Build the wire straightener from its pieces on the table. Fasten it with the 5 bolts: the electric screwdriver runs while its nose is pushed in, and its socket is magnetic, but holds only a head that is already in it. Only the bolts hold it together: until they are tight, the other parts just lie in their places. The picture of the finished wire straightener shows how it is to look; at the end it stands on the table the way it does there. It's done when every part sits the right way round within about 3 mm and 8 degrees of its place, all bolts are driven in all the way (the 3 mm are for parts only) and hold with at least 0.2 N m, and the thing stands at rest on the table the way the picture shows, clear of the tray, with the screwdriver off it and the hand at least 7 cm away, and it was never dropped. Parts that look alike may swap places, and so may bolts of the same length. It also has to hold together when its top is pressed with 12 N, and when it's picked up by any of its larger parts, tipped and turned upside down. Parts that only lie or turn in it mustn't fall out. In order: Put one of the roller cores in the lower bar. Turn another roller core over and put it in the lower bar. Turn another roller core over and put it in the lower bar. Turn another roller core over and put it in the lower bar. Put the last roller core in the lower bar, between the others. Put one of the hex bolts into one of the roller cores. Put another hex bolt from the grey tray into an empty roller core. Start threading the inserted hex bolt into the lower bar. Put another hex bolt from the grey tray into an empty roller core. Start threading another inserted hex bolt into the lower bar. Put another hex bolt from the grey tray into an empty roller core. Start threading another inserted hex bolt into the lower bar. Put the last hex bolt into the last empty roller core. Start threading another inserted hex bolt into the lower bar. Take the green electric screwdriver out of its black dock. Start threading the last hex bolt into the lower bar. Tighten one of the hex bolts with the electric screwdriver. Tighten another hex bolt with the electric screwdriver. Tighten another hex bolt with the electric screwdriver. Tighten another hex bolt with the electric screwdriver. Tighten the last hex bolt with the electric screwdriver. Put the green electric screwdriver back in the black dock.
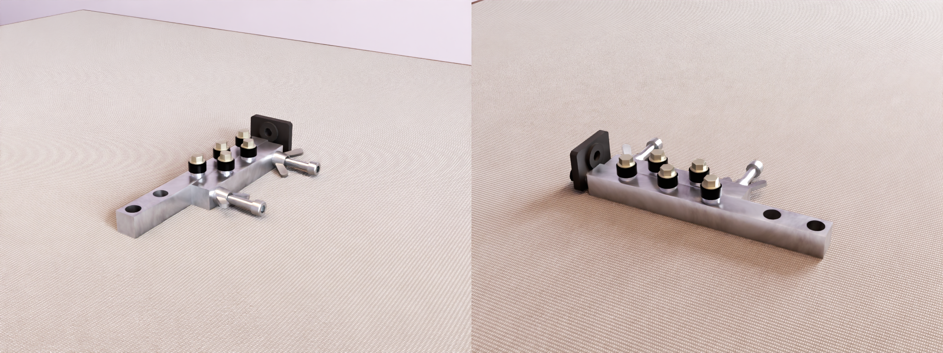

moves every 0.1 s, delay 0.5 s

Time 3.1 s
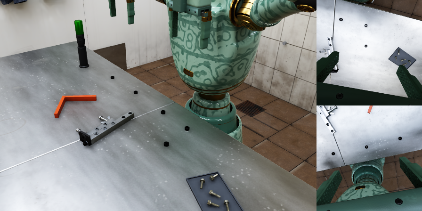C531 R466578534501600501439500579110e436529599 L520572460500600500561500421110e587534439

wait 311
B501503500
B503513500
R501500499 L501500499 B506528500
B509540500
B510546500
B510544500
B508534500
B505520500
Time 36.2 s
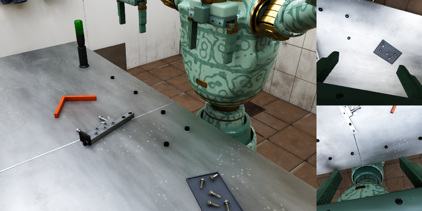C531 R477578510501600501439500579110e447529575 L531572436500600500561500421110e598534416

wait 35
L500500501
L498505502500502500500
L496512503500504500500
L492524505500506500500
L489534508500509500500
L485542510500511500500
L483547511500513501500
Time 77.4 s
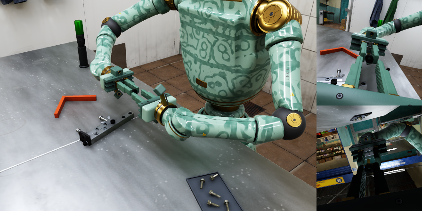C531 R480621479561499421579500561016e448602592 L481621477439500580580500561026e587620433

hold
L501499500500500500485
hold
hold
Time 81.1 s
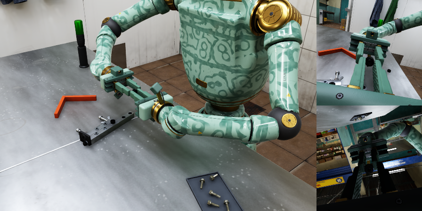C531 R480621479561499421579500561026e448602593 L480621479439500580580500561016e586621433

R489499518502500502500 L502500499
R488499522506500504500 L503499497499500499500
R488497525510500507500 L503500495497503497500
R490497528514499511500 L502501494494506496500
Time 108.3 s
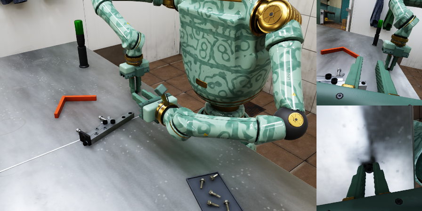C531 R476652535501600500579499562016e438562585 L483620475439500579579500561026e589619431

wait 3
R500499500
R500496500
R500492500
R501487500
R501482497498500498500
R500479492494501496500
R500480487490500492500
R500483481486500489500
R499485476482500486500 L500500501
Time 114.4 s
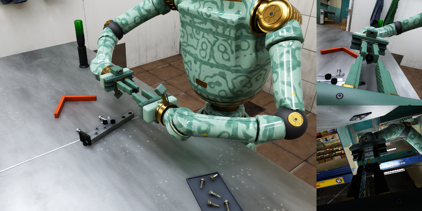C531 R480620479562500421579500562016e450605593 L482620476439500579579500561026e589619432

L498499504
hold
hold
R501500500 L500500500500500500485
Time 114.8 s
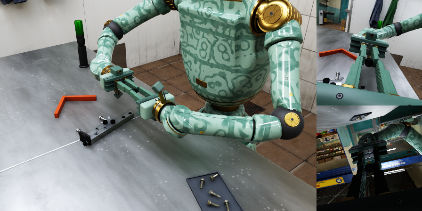C531 R480620479562500421579500562016e450605593 L481619478439500580580500561026e586620432

hold
hold
hold
hold
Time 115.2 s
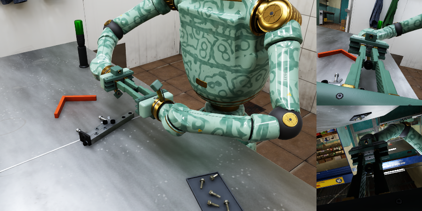C531 R480620479562500421579500562016e450605593 L480619479439500580580500561026e586620432

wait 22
R501499500499500500515
R501499500499500500510
R500500500
R498500502
R496500506
R494499510
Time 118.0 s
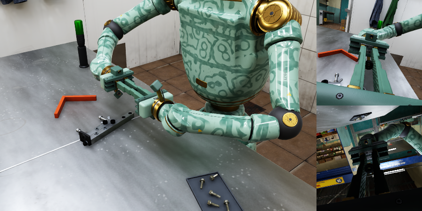C531 R480620479562499421579500562031e450606593 L480619479439500579579500561016e586620432

R491499514501500500500
R487499518504500502500 L502499498
R484498521507500505500 L503500496499501499500
R483497522511500509500e488466519 L503501493496503497500
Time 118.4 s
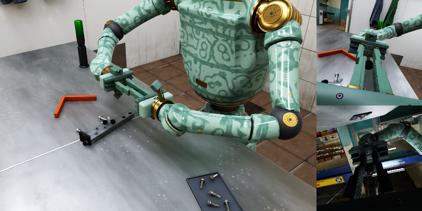C531 R479621480562499421579500562026e450605594 L480619479439500580580500561016e586620432

R483498523515500512500 L501502492492506495500
R482498522518499514500 L497502492488510492500
R481498522520499515500 L494503493484513490500
R481498521521500516500 L492504493480515490500
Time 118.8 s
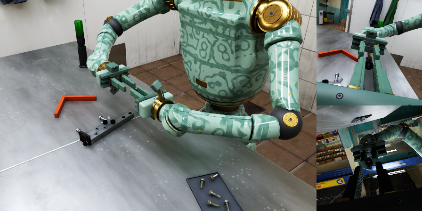C531 R474620487561505421579500561026e449600601 L480619478440501580580500560016e586619432

R482497522521500516500 L490505494478516490500
R482496523521499516500 L490504495478516491500
R481496524521499516504 L490504494477516492500
R481496523521500516500e498469496 L490504494476516494500
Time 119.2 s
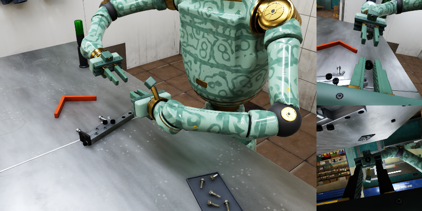C531 R466620497557537427579500562026e444582607 L479620475452520586587500549016e578610425

R481496523521500516500 L490504494476516496500
R481497523521499516500 L490504495476516497500
R481498523522499516504 L490505495476516498500
R480497523522500516500 L490505494476516500500
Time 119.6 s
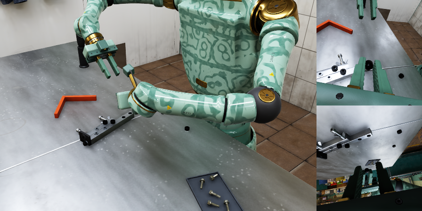C531 R456618508543572446579500561030e442568609 L474623472481556580597500523016e560596423

R481496521521500516500 L490505494477516502500
R484496519519499514500 L491504495480519503500
R487497517516499512500 L491504495483522503500
R490498512511500509500e501484488 L490505495486526504500
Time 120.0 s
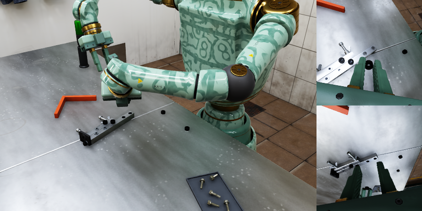C531 R449617517526591468579500561034e442557606 L470625470499579562600499502016e543584428

R495499507507500505500 L490505495490531505500
R498499503504499502500 L491505495493534504500
R500500501 L491504495495535504500
L491504495496535504500
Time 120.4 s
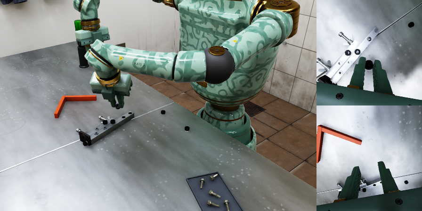C531 R441616525506600493579500561034e441548600 L466627467510593534597499474016e532577436

L491504495496535505500
L490505495497536505500
L490505495498536505500
L490505496499535506500
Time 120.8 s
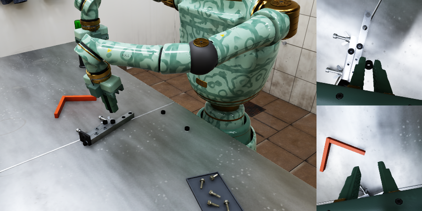C531 R439616527501600500579500562034e442545598 L462629464516597517573500432016e525576446

L490504496499535506500
R501499500 L491504495500536506500
L491505495501536506500
L491506495501534506500
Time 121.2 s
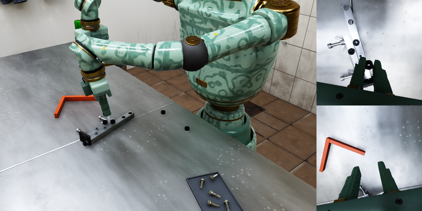C531 R439616527501600500579499562034e442545598 L458632462515599504528500404016e521577452

L491507496502531505500
L493508497502525504500
L496509498501517503500
L499508498500509502500
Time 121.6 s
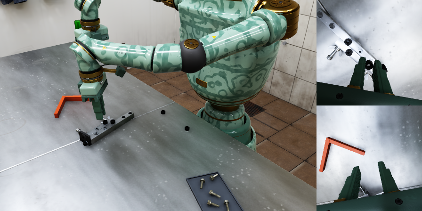C531 R439616527501600500579499562034e442545598 L454634460507600499475501403016e522580453

L500506499500504501500
L500503500
hold
hold
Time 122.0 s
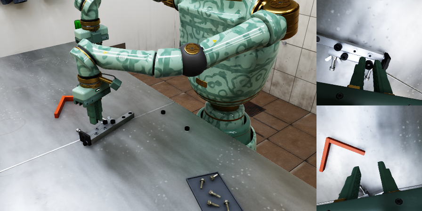C531 R439616527501600500579499562034e442545598 L451638458501600500441500419016e522583453

hold
hold
hold
hold
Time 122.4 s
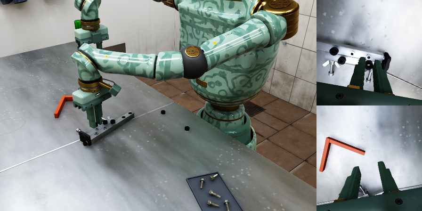C531 R439616527501600500579499562034e442545598 L450639458500600500439500421016e522584453

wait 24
L500501501501501500500
L501504501
L501508500
L501510500
L500511500
L500510500
L500507500
L501504500
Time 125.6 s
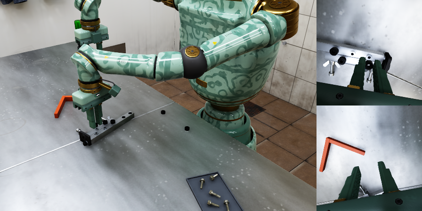C531 R439616527501600500579499562034e442545598 L450641458500600501438501422016e522585454

L501502500
hold
hold
hold
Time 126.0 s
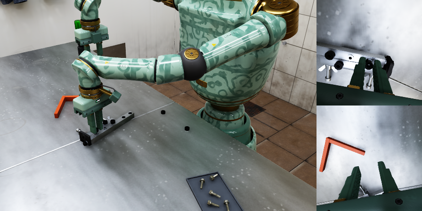C531 R439616527501600500579499562034e442545598 L450645458500600501438501421016e522587455

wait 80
L500500500500500500514
L500500500500500500506
hold
L501499501
hold
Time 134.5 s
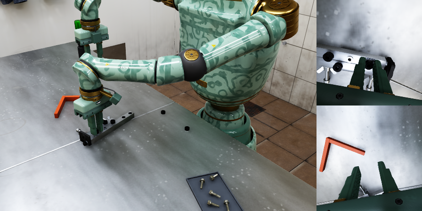C531 R439616527501600500579499562034e442545598 L450646458500600501438501422016e522587455

L501497500
L500494500
L501488501500499500500
L504483503500497500500
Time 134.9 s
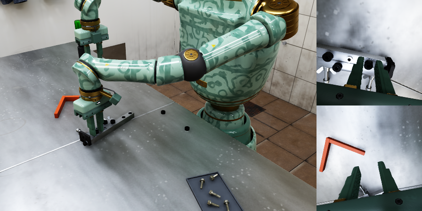C531 R439616527501600500579499562034e442545598 L450646458500600501438501422022e522587455

L511481507500491500500
L519482514500485500500
L530487522500477500500
L539491529501470499500
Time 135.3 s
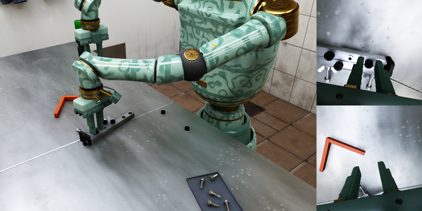C531 R439616527501600500579499562034e442545598 L451644458500600501438501421022e523586454

L545495533501466499500
L547497533501464499504
L547500533501464499500
L546502532501464498504
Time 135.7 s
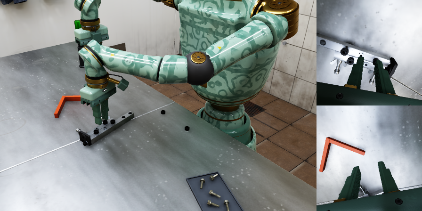C531 R439616527501600500579499562034e442545598 L458637464499600500457499410022e528587445

L546504533501464498500
L545505533501464499504
L541508531501467499500
L536511527501471499500
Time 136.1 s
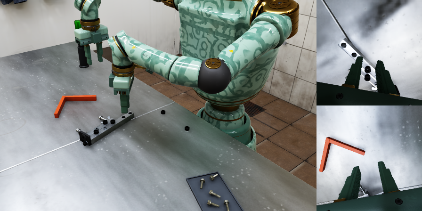C531 R439616527501600500579499562034e442545598 L477635478498600499507499400026e536586435

L527513521501478499500
L518515514501486499500e500510503
L509513507501493499500
L504510503
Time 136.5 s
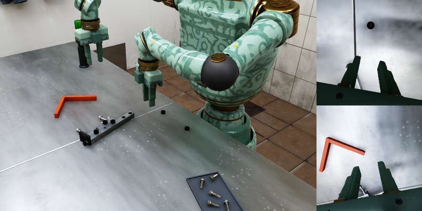C531 R439616527501600500579499562034e442545598 L496638491499600499556500417034e537581432

L501505501
L500501500500500500500
L500500500
hold
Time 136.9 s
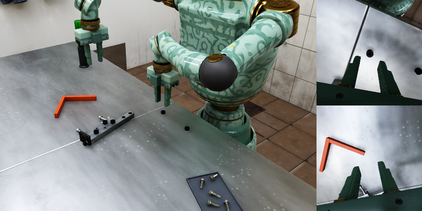C531 R439616527501600500579499562034e442545598 L504644497500600500573500432034e537584433

hold
hold
hold
hold
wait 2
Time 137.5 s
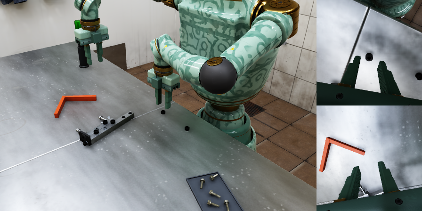C531 R439616527501600500579499562034e442545598 L504645497500600500574500432034e537585433

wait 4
L500501500
L500503500
L501506500499499500492
L501509500
L500510500
L500511500
L500509500
L501505501
hold
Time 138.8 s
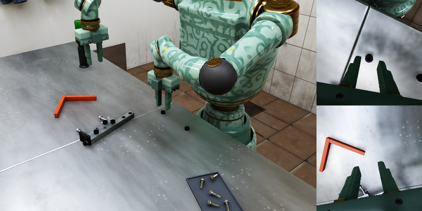C531 R439616527501600500579499562034e442545598 L504648497500600499574499433026e537586434

hold
L500500500500500501485
hold
hold
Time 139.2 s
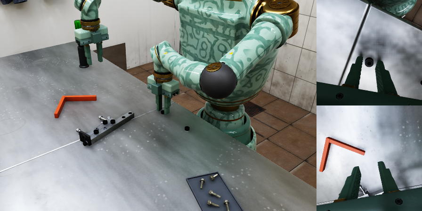C531 R439616527501600500579499562034e442545598 L504652497500600499574499433026e538589435

hold
hold
hold
hold
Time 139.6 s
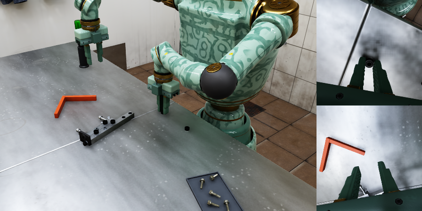C531 R439616527501600500579499562034e442545598 L504652497499600499574500433016e538589434

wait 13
R502500498498501499500 L501498500
R504500496496501497500 L501496500
R508501492492500494500 L500490500
R512502487488500491500 L499485500501500499500
R516503482483500487500 L498482499503497497500e500491496
R519502479480500485500 L498481497505494495500
R520502478479500484500 L496483494509490493500
R521502478478500483500 L494485491513486491500
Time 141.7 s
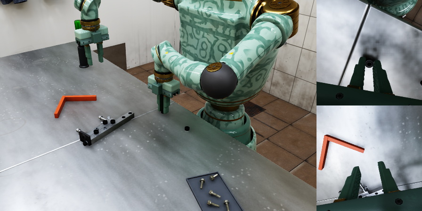C531 R441616525506600494579499561034e441547599 L504650497499600499574500433016e538588434

R520503478478500483500 L492487489516483490500
R519503477478500483496 L491488489517482490500
R519502477478500484500 L491488488519482491500
R520502478477501484500 L491488488520482492500
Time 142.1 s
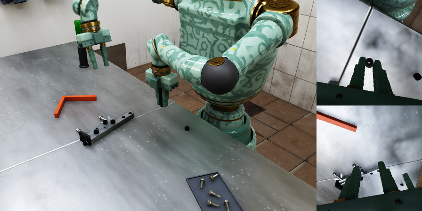C531 R449617516526591468579499561034e441556605 L503642496506600507580500440016e539584431

R520503478477501483500 L492489488520481494500
R519503478478500483496 L492488488520481495500e526516490
R520503478478500483500 L492488488521481497500
R519503478478501484500 L492489488522481498500
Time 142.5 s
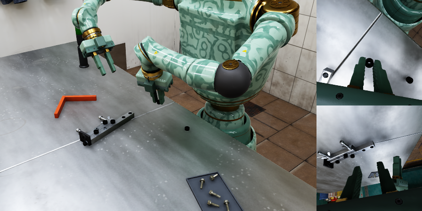C531 R458619505548564440579499562030e442568608 L498636490514591539594500466016e547585426

R519502478480501485500e510542486 L492490489522482500500
R519502478483501487500 L492490489521481501500
R518502479487500491500 L492491489521481503500
R516501481492500494500 L493491489521481504500
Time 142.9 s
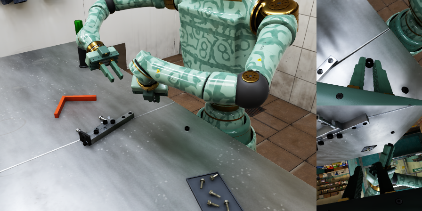C531 R465620497559534426578499562026e444583607 L495632486507576564600500490016e558591421

R513499486 L493491489521481506500
R508499491 L492490489520481507500
R505499496 L491490490519482508500
L491491492518483509500
